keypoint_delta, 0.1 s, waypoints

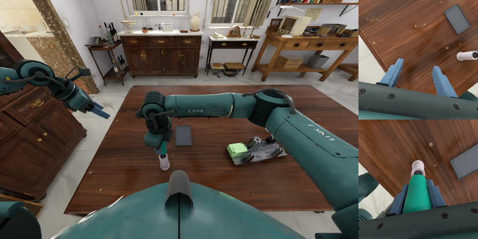R -69 411 256, -1 100 1, 35 -1 94, 36. L -315 324 369, 30 91 30, 71 0 -71, 60. Base. Head 0 45. Camera 583, 0 71 71, 100 0 0

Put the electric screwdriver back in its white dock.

R499505500512500534487500467 L500500500500500499500499499 B500500500 E501499
